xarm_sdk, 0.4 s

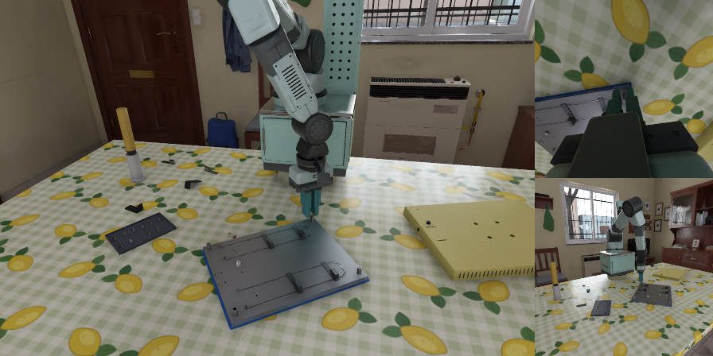R 266 48 801, 0 0 -100, -60 80 0, 12. Camera 1001 154 1282, -85 -25 -46, -26 96 -4
arm.set_servo_cartesian([266.0, 48.3, 800.8, 179.8, 0.1, -142.9])
arm.set_gripper_position(107)

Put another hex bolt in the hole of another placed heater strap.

arm.set_gripper_position(58)
